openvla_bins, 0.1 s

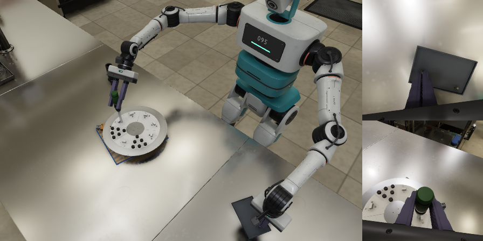R -298 -70 1170, -28 95 10, -92 -30 25, 30. L 309 397 996, 4 62 79, -68 -56 47, 2. Base. Camera 1025, 1 -65 -76

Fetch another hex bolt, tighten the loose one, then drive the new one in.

128 128 128 128 128 128 1 128 128 128 128 128 128 0 128 128 128
